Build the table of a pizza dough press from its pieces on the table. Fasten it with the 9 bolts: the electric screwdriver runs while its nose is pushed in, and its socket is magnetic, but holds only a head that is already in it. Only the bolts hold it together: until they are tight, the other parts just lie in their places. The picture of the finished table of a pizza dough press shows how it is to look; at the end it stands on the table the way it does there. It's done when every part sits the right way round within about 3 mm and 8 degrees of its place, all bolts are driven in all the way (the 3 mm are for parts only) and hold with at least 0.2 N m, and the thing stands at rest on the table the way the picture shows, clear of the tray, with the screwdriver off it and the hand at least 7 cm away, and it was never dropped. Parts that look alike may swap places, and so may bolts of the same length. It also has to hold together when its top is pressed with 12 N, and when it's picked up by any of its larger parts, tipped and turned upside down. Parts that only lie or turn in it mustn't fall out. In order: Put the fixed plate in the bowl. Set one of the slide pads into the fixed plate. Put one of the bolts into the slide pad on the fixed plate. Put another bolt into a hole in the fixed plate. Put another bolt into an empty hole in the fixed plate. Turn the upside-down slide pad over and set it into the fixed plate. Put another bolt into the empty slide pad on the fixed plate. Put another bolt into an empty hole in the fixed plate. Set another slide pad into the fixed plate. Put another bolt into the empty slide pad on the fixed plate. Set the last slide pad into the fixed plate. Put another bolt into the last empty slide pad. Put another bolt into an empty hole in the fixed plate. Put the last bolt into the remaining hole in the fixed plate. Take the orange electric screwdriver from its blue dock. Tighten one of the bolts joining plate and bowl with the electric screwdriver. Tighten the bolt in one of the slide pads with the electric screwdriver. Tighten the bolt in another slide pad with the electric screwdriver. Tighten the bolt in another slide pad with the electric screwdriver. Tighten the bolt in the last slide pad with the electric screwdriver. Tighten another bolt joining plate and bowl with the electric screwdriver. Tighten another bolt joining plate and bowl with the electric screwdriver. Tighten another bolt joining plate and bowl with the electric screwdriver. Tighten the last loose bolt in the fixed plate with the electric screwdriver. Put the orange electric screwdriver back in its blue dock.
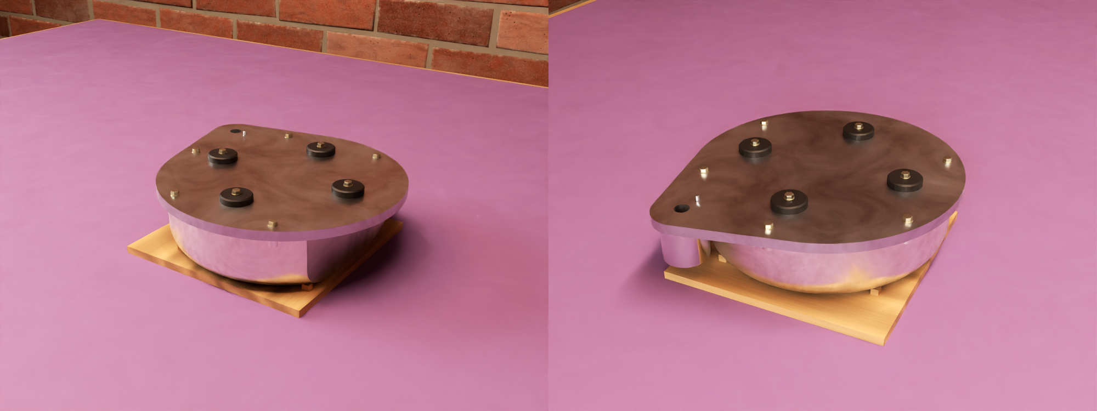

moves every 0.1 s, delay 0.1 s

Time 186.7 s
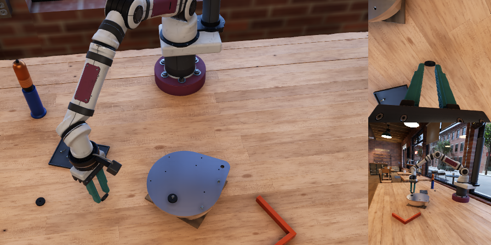C551 R448738381520597488446501416023

R508508505480506470500
R506509503481506473500
R503508501485504481500
R501506500491502489500
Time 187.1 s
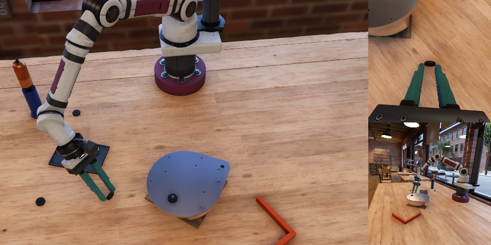C551 R451740383550578462440500420023

R501504500496501495500
R501503500
hold
R500501500500500500514
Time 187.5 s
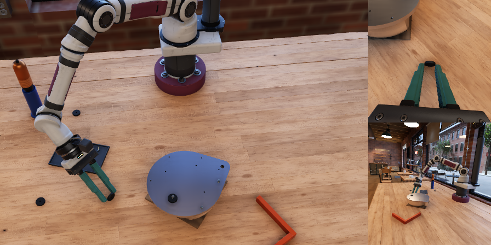C551 R451742383553574459439500421023

R500500500500500500510
hold
hold
hold
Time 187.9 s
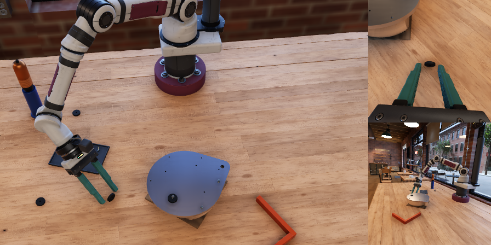C551 R451742383553574459439500421033

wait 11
R500499500502500502500
R500497500504500505500
R501496499509500511500
R502496499514500518500
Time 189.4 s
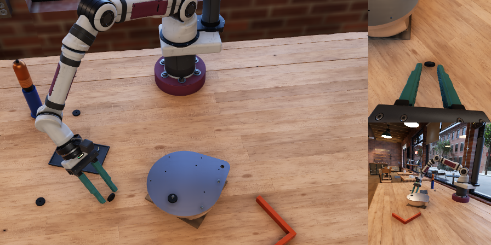C551 R451741383551577461439500421033

R503496499519499523500
R503497499521499526500
R503498498522500529500
R503500497523500530500
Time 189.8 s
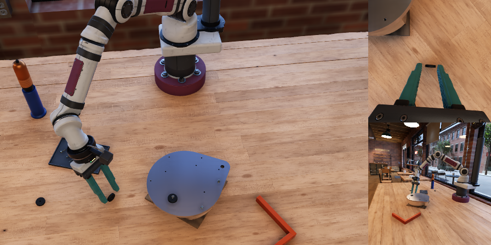C551 R452740382520597487439502421033

R502500497522500530500
R501502498522500529500
R501502499519500526500
R502501499516500521500
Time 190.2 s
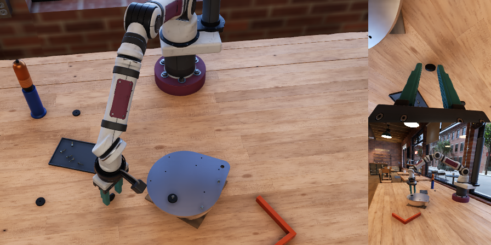C551 R453740381479596518439502421033

R502501500510500514500
hold
R500501500501500502500
hold
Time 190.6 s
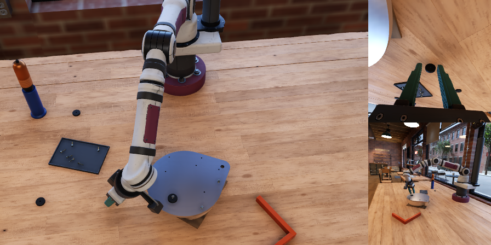C551 R454741381464589529438501421033

hold
hold
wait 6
R499501500
R499503499
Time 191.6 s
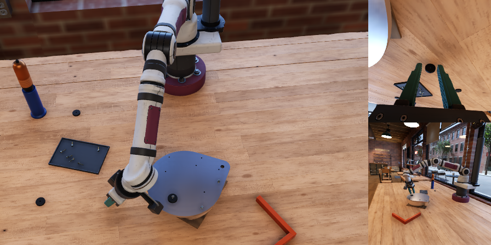C551 R454741381463588529438501421033

R499504499
R499504500
R499503500
hold
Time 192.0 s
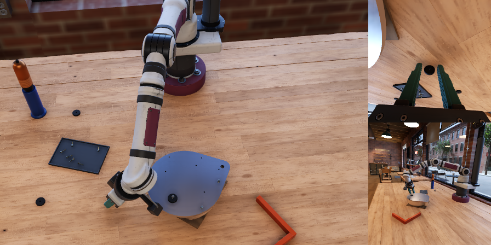C551 R453743381463588529438501421033

R500501500
R500501500500500500467
hold
hold
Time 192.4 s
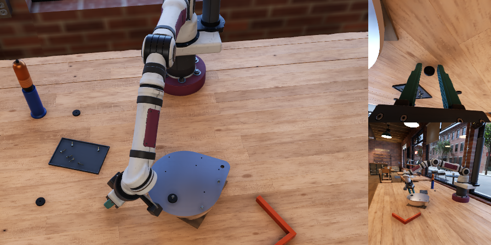C551 R453743381463588529438501421032

hold
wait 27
R500499500
R500496501
R501491501
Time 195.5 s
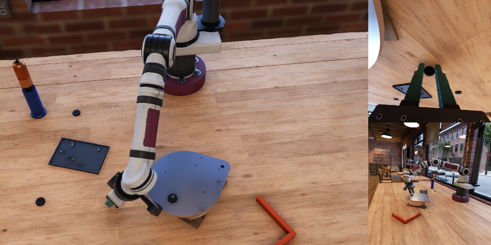C551 R453742381463588529438501421023

R503480501501500498500
R505469502503499496500
R510459504504498491500
R516454507506497486500
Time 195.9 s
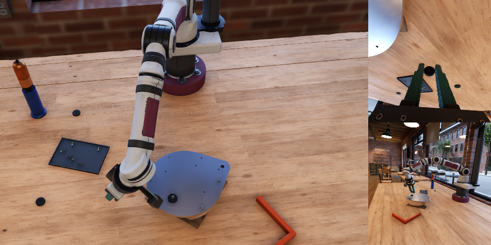C551 R456730382469590531440506420023

R524457511507496481500
R531465515508494477500
R538476517507493473500
R542486517505492469500
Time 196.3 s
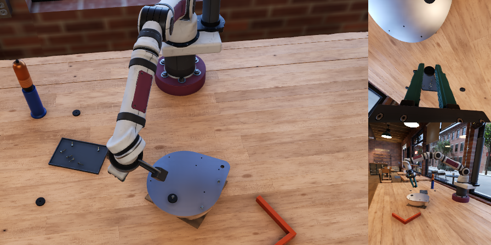C551 R468715387494593537453530417023

R544494514502492465500
R545498509499491463500
R544500503494492462500
R544500497491493462500
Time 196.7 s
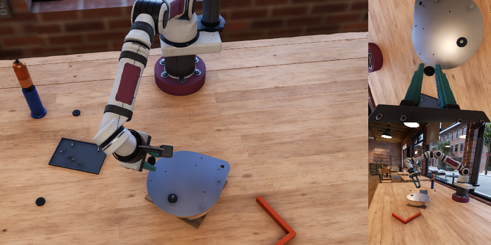C551 R486713391535586537484545412023

R543501490487494463500
R543503484484495465500
R542509479480497466500
R541514476478499467500
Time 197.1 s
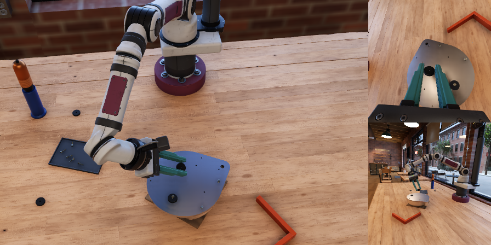C551 R504715385571565525511525404023

R532519480480501474500
R521523486485503482500
R510520493492502491500
R503513497497501497500
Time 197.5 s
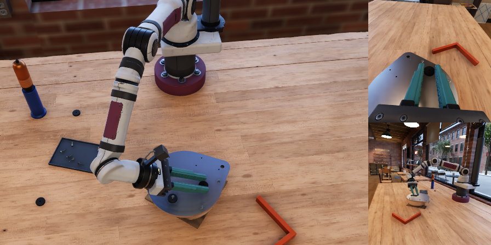C551 R514723379587547512513501401023

hold
R500502500
hold
hold
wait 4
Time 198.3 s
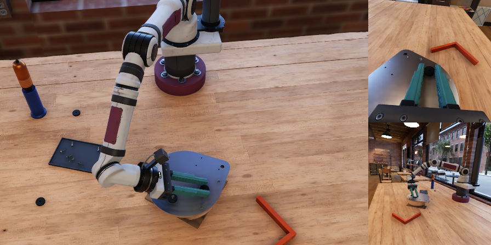C551 R514724379588547512513500401023

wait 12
R500501500
R499504501
R499505501
R499504500
R500503500499500500500
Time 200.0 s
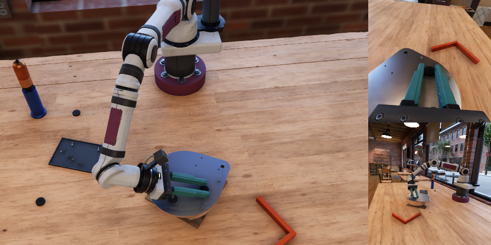C551 R514726379588547512513501401023

R500503500
hold
hold
R500500500500500500514
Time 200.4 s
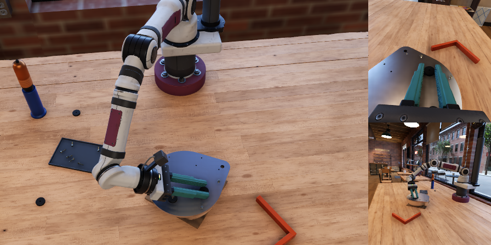C551 R513727379588547511513500401023

R500500500500500500509
hold
hold
hold
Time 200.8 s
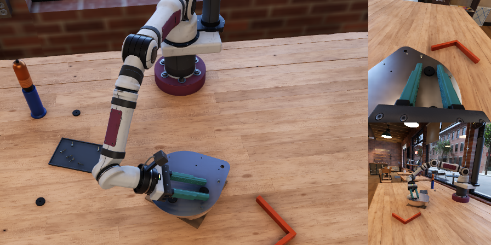C551 R513727379588547511513500401032

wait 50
R500497500
R499493500501500500500
R495485502504502503500
R489478505508504507482
R477475510514508513500
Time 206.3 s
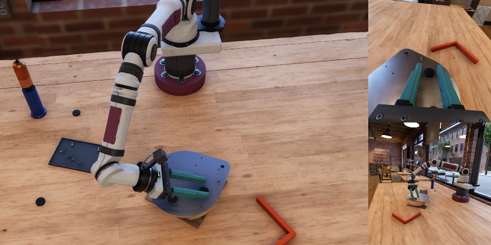C551 R512722380586549511511504401032

R466476515521512520500
R459482518524515523500
R457489520523516523500
R456494522521517523500
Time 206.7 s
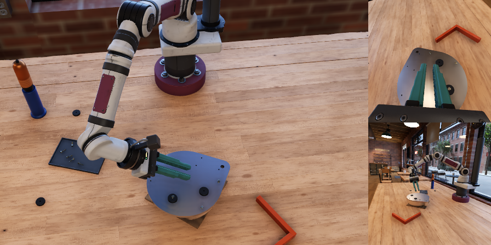C551 R498714386573568513487532406014

R454498523519517523500
R453499524517518523500
R451499525516520523500
R453499525514520523500
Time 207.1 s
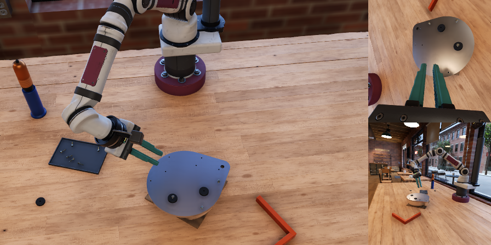C551 R479712395552584516452545425014

R455499525512520522500
R456500525510520522500
R456503525508521522500
R458509525506520521500
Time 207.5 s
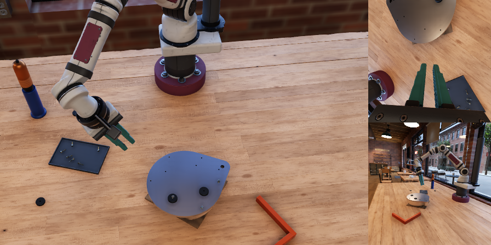C551 R462712405533593518423537447014

R460516524504520519500
R464525522502518517500
R470533519501517516500
R476539515500514514500
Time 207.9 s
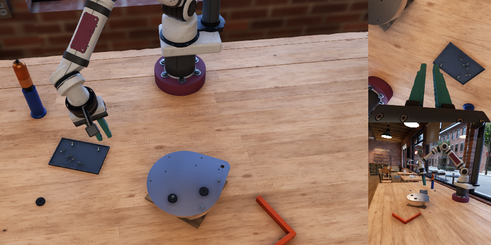C551 R445721415511598517404514477014

R482543511499511511500
R490537507499507507500
R496526503
R498513501
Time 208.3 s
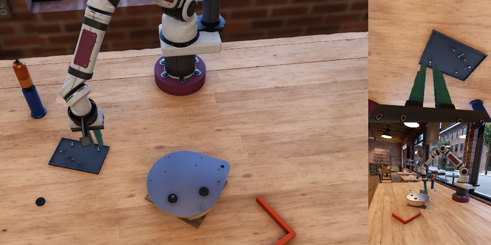C551 R438737420501599516400502492014

R499505500499500501500
hold
R500500500
hold
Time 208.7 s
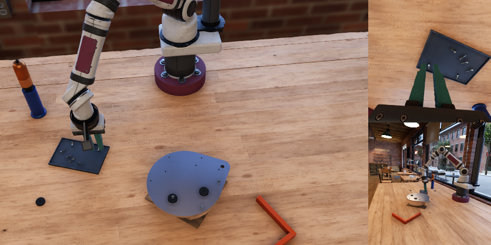C551 R438739420500599515400501492014

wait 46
R500501500500500500496
R501504500
R501506500
R501507500
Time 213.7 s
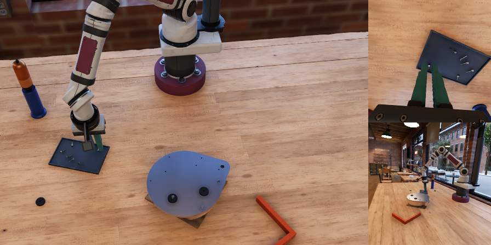C551 R438740420500599515400501492010

R500506500
R500506500
R500505500
R500503500
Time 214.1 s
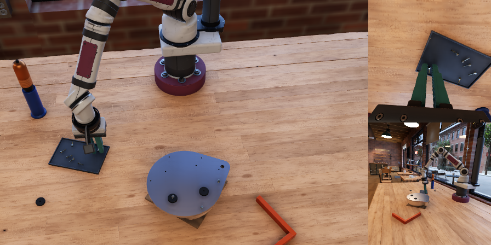C551 R438743420500599515400501492010

R500502500
hold
R500500500500500500503
R500500500500500500503
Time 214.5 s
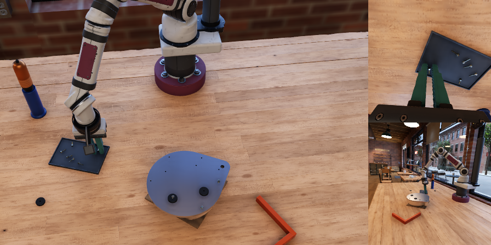C551 R438743420500599515400501492010

R500500500500500500495
hold
hold
hold
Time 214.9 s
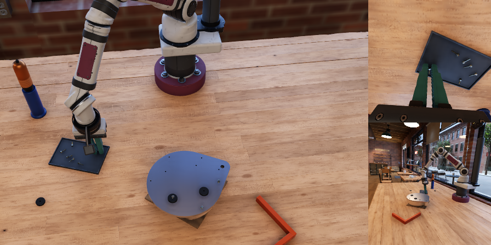C551 R438743420500599515400501492007

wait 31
R500496500
R501490500
R504479498501499498500
R507468495501496495500
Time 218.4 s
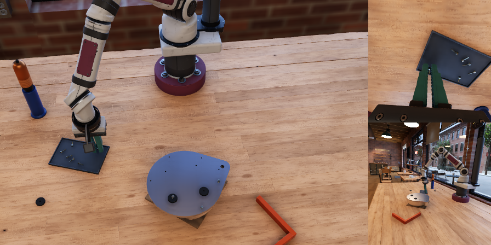C551 R439739419500599515400502491007

R513461490500493489500
R520459485500491484500
R529463480499488479500
R536470476496485476500
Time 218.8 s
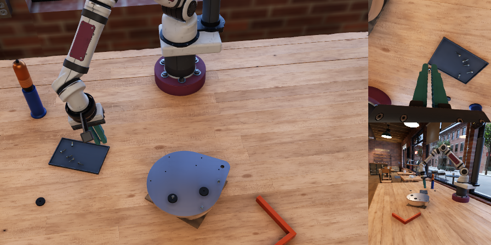C551 R445724415515598516403518481007

R542480473492484473500
R546489472489485472500
R547495472486487473500
R546497473484488475500
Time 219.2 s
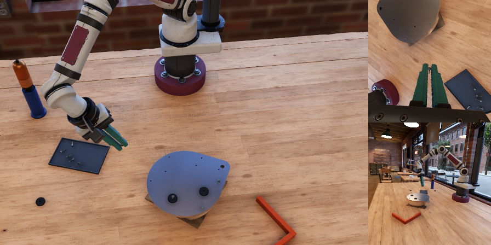C551 R465716402550586510425548454007

R546499473481490477500
R548501472477492478500
R549501473474493479500
R549501475471495480500
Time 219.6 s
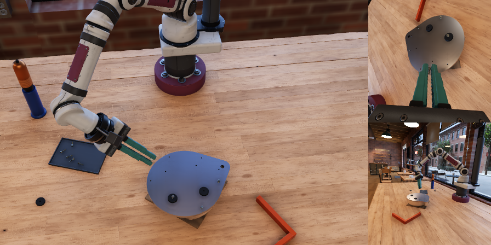C551 R485716391573568495449550430007

R550501476468498482500
R550501478466501484500
R544504481467503488500
R537507483470505492500
